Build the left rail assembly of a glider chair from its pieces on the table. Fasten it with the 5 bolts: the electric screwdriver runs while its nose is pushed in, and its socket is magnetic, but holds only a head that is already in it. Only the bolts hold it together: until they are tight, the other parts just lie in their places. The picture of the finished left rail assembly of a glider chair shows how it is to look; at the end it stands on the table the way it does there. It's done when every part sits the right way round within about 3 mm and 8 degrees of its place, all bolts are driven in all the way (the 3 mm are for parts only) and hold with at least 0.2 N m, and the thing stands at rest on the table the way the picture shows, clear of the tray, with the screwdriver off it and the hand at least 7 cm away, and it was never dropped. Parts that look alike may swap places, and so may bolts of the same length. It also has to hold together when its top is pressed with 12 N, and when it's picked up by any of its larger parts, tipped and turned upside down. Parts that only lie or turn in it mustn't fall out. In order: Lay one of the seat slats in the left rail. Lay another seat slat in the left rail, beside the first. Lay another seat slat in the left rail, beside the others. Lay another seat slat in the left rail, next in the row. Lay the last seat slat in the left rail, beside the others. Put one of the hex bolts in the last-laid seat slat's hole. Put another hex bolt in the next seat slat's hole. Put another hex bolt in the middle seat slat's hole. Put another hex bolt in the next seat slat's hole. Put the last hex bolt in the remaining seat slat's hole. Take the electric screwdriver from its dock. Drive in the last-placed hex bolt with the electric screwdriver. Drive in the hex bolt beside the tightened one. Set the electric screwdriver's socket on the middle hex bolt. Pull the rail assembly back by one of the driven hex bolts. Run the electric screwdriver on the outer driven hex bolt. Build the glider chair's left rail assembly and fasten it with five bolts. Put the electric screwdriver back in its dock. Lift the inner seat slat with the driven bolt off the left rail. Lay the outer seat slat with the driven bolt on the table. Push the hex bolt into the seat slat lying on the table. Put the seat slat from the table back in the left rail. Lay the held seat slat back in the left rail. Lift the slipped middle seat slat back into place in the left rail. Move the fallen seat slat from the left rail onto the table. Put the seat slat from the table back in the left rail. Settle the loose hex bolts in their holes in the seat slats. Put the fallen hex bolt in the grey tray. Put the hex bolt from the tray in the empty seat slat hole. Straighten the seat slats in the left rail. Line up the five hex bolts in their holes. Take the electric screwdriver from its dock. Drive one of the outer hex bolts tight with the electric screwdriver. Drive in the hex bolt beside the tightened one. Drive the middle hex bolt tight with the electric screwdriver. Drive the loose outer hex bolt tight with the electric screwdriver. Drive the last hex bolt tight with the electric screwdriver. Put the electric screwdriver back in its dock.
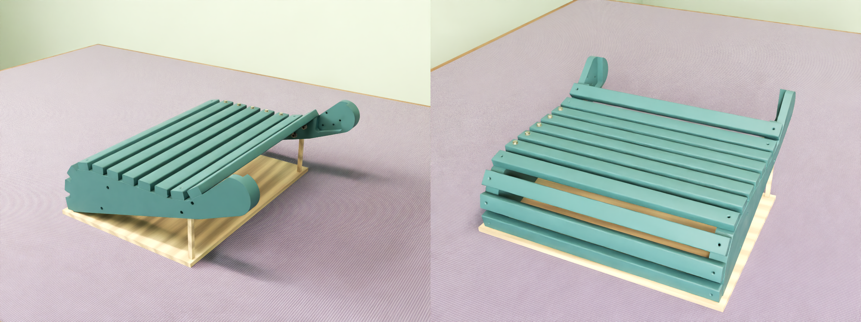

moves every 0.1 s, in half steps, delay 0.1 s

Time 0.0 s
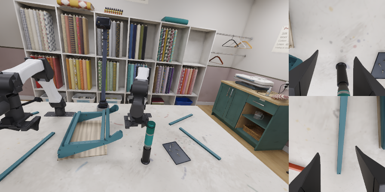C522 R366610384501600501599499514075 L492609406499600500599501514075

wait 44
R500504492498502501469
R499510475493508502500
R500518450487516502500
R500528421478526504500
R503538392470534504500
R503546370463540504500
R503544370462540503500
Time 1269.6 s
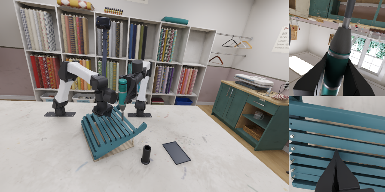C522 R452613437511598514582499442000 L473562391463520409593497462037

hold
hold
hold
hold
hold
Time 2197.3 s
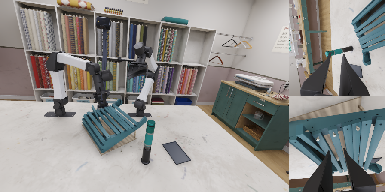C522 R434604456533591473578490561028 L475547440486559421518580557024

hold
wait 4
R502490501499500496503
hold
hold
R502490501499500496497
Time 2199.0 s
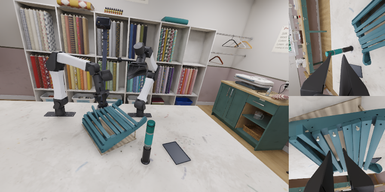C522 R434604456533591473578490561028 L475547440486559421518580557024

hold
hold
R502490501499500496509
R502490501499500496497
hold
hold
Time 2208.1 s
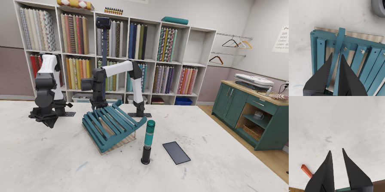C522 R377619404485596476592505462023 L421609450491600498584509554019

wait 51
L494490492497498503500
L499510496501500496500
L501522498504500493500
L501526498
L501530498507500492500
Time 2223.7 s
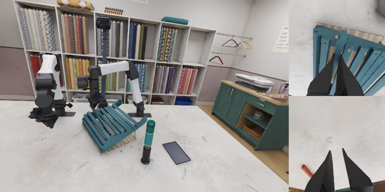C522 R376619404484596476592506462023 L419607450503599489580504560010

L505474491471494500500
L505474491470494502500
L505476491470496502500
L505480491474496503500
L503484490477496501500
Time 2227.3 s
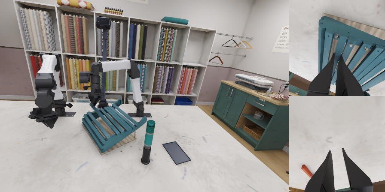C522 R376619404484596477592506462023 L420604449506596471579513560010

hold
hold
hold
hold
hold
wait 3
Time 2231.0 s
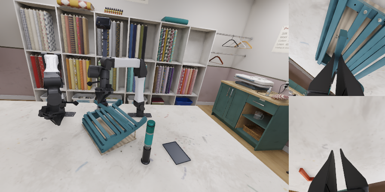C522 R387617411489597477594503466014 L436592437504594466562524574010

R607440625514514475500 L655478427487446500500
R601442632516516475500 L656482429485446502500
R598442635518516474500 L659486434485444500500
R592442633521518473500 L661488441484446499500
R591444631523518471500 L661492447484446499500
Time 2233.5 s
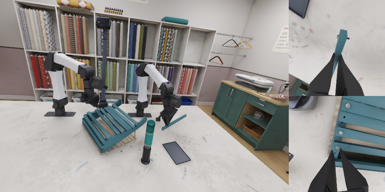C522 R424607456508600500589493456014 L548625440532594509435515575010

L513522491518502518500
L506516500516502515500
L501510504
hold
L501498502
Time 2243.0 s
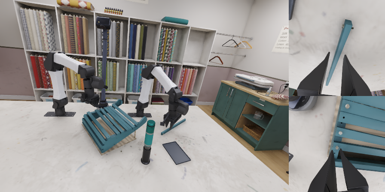C522 R424607456509600500589492456014 L552628442519596521433497575030

L570492558488506507500
L576494554484510504500
L577492550484510504500
L573492542485512502500
L563492533485512500500
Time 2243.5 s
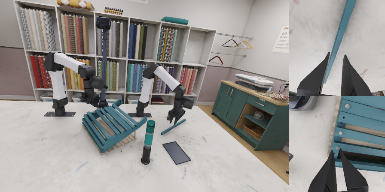C522 R424607456509600500589492456014 L562627454515597517432498573030

L548496520
hold
hold
hold
hold
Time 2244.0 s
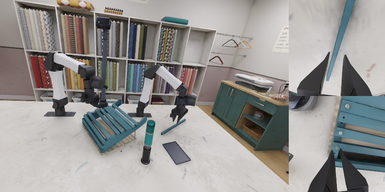C522 R424607456509600500589492456014 L567627458515598512434501575030

hold
L514498494496502499500
hold
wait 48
L507506498500502500500
L498518501501502504500
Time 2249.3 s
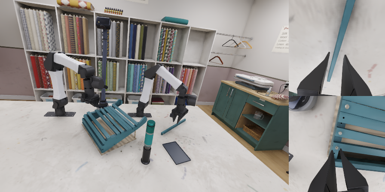C522 R424607456509600500589492456014 L567627458515598511435501576030

L493530502
L491540502
L491550502
L489556501500504506500
L494552498
L497542495
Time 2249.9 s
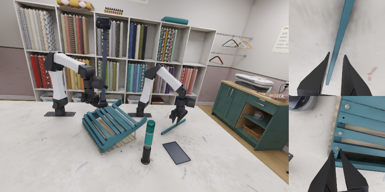C522 R424607456509600500589492456014 L566631458513598512435500576030

L499532496
hold
hold
hold
hold
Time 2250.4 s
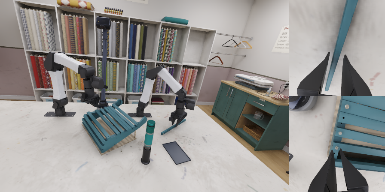C522 R424607456509600500589492456014 L567634458514598511436500576030

L492516500501504504470
hold
hold
hold
hold
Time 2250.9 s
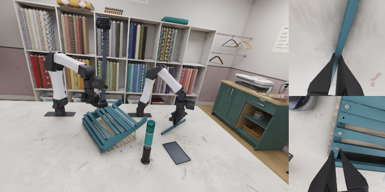C522 R424607456509600500589492456014 L567634457514598511436501577010

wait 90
R510502501502502499500
R504512501503500503500
R500520500502500507500
R500526500503500509500
R500532500505500512500
R500534500504500514500
R500532500505500512500
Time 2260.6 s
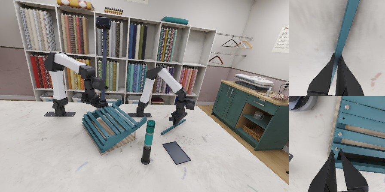C522 R424608455507600500590494456014 L567634457514598511436501577010

hold
R500518500
hold
R501510502501500502486
hold
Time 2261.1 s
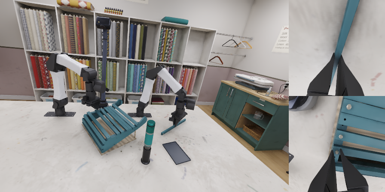C522 R424611455503600502590498456014 L567634457514598511436501577010

hold
R500510500
hold
hold
hold
hold
hold
hold
hold
L491514502501502504500
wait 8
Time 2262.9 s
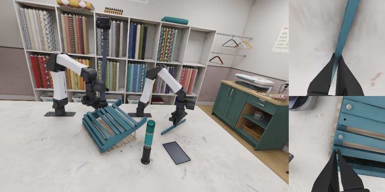C522 R424611455503600502590498456006 L567634457514598511436501577010

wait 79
R502508501501498502500
R502504499501488502500
R502500499500474500500
R502498501500454500500
R503498503501434498500
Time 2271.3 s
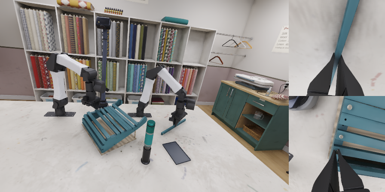C522 R424611455503600502591498459006 L567634457514598511436501577010

R503496505501420498500
R503496505501412498500
R501496504501406498500
R501496504501404496500
R501496504501404496500
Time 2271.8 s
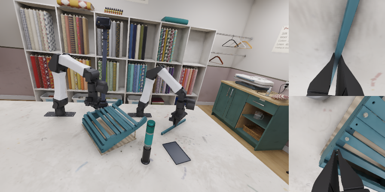C522 R424611456502600502600498494006 L567634457514598511436501577010

R501498504501402496500
R501498504501402498500
R501498504501402498500
R501498504501402498500
R501498504501402498500
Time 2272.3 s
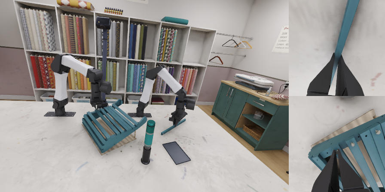C522 R424611456502600503592497540006 L567634457514598511436501577010

R501498504501402496500
R501498504501402496500
R503498505503402497500
R503498505502404499500
R503498505502404499500
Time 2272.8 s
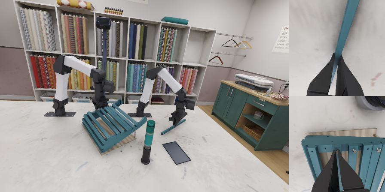C522 R424611456502600502563497577006 L567634457514598511436501577010

R503498505502404499500
R503496505501404498500
R501496502501404496500
R495494503501404496500
R491492502501404496500
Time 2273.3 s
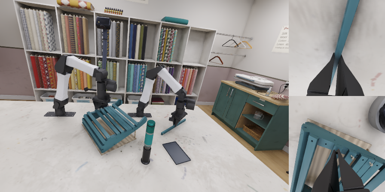C522 R424611456502600502522497598006 L567634457514598511436501577010

R493492502499402496500
R496492501499402496500
R498494499498402493500
R501494498498402493500
R501494498498404493500
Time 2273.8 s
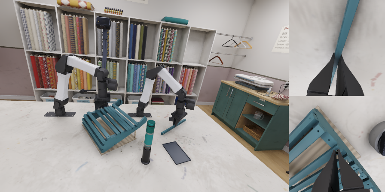C522 R424611455502600502475498597006 L567634457514598511436501577010

R501494496497404495500
R501494496495404494500
R501494496495404496500
R499492496495404496500
R499492496495402496500
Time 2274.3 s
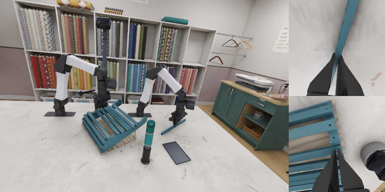C522 R424611455503600502434500575006 L567634457514598511436501577010

R501492496495402496500
R501494496495402496500
R501494496495402496500
R502494499495406496500
R501494498495414496500
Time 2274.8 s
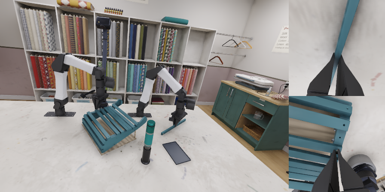C522 R424611455503600502407502537006 L567634457514598511436501577010

R501494498495426496500
hold
R501494498496462499500
hold
hold
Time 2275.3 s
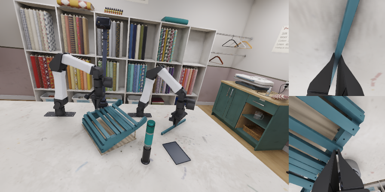C522 R424611455503600502400502506006 L567634457514598511436501577010

hold
hold
hold
hold
hold
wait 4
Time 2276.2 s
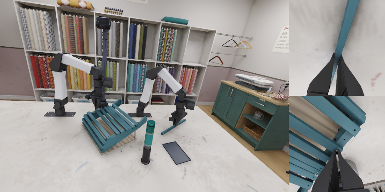C522 R424611455502600502400502502006 L567634457514598511436501577010

hold
hold
hold
hold
hold
hold
hold
hold
hold
hold
hold
hold
hold
hold
hold
hold
hold
hold
hold
hold
hold
hold
hold
hold
hold
hold
hold
hold
hold
hold
hold
hold
hold
hold
hold
hold
hold
hold
hold
hold
hold
R501492498
R501488498499500496500
R501484498500500494500
hold
R500482500500500492500
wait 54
R502486501500500494500
R502496501501500498500
R502504501499500502500
R502502501500500500500
R502500501
hold
hold
hold
hold
hold
hold
hold
hold
hold
hold
hold
hold
R502498499500500500514
R502498501501500498508
hold
hold
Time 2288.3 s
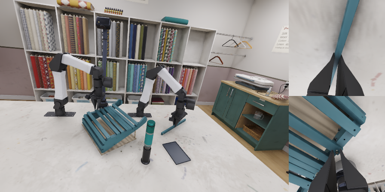C522 R424611455502600502400502502014 L567634457514598511436501577010

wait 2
R502498501500502500500
R506498502501508498500
R508500502500522500500
R506500502504552501500
R502502499505582504500
R502500499505610506500
R498500501507630506500
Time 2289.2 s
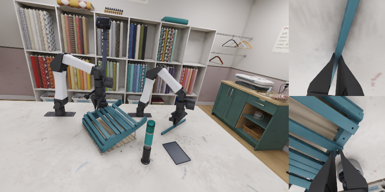C522 R425611455502600502401502517014 L567634457514598511436501577010

R493500502506644508500
R493498504506650508500
R494500507504654507500
R496500507504654507500
R497500510505654506500
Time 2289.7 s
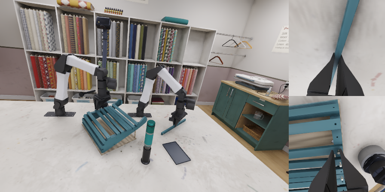C522 R424612454501600503435498576014 L567634457514598511436501577010

R499498510505656506500
R500500513505656506500
R500498513505656506500
R505496512506654502500
R507492510506654500500
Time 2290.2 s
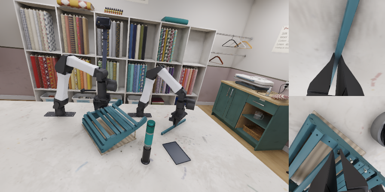C522 R423611454502600503506497600014 L567634457514598511436501577010

R510492509506654500500
R508492509506654500500
R505492510506654500500
R505492510507654498500
R508492509507656498500
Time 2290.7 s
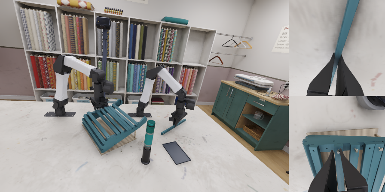C522 R423611454502600503573496568014 L567634457514598511436501577010

R511492505505656497500
R512492501504656499500
R513494500504652499500
R511496497504638499500
R510496495502620499500
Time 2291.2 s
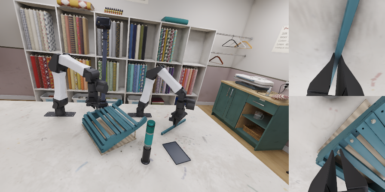C522 R423611456504600503600496499014 L567634457514598511436501577010

R510498493501590498500
R509498492501562498500
R509498492
hold
hold
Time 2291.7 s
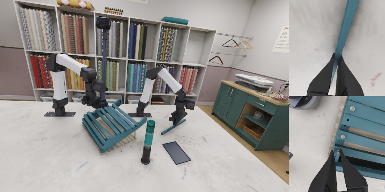C522 R424611456504600503591498459014 L567634457514598511436501577010

hold
hold
hold
hold
hold
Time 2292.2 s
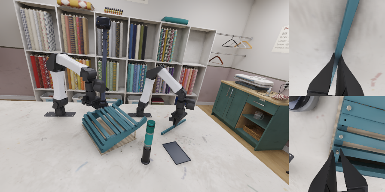C522 R424611455504600503590498456014 L567634457514598511436501577010

hold
hold
hold
hold
hold
